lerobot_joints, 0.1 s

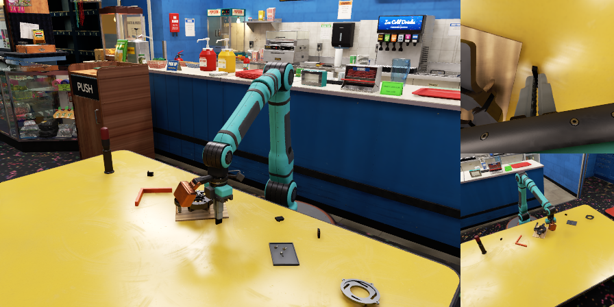R joints 4 5 112 0 63 24, 668 -42 795, 0 0 -100, 47 88 1, 5. Base. Camera 1694 491 1424, -85 -41 -33, -43 90 0
{"j1.pos": 3.9, "j2.pos": 5.0, "j3.pos": 111.9, "j4.pos": -0.2, "j5.pos": 63.2, "j6.pos": 23.8, "grip.pos": 4, "forward.pos": 0.0, "left.pos": 0.0, "turn_left.pos": 0.0}

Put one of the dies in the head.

{"j1.pos": 3.9, "j2.pos": 4.6, "j3.pos": 111.3, "j4.pos": -0.1, "j5.pos": 64.2, "j6.pos": 23.7, "grip.pos": 0, "forward.pos": 0.0, "left.pos": 0.2, "turn_left.pos": 0.0}
